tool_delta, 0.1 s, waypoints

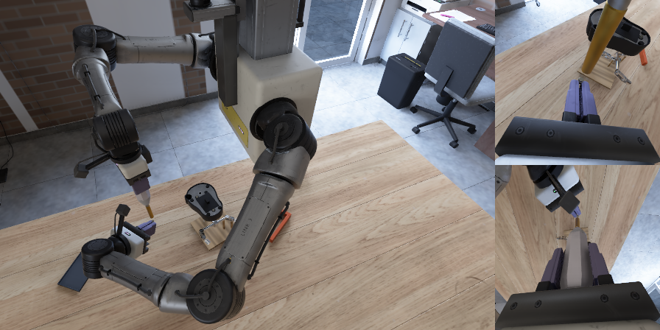R -264 584 476, 0 100 0, -62 0 79, 34. L -274 782 461, 46 46 76, 86 -1 -51, 2. Base. Camera 1701, 1 73 68, 100 -2 0

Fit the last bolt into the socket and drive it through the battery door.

R501501499500499499466 L500498500500500500501 B500500500
